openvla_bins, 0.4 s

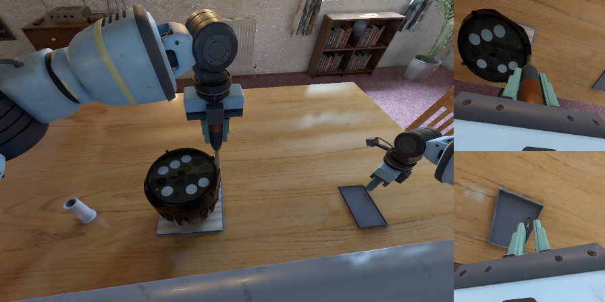R 489 115 650, 0 66 75, 78 -47 41, 16. L -26 -34 455, 0 65 76, 99 -9 8, 30. Base. Camera 629, 0 -66 -75

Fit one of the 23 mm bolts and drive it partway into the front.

128 128 128 128 128 128 37 128 130 131 128 128 128 2 128 128 128
